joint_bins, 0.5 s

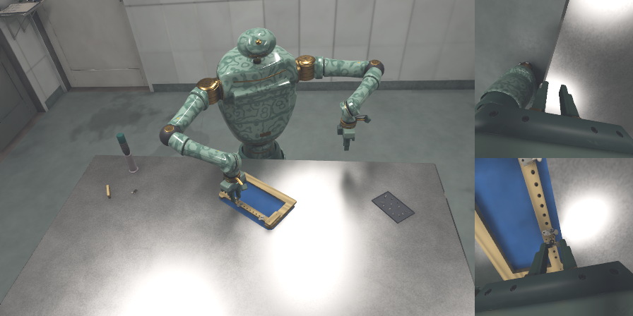R joints 95 49 -96 100 -125 96 -10, 519 -256 60, 0 0 -100, 54 -84 0, 24. L joints 103 66 -97 121 -125 101 -87, 440 300 113, 0 1 -100, 94 -34 0, 22. Torso joints 238. Base. Camera 1630 -417 1282, -74 13 -66, 26 96 -11

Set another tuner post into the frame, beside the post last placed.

127 126 127 125 128 130 130 0 128 128 128 128 128 128 128 52 128 128 128 128
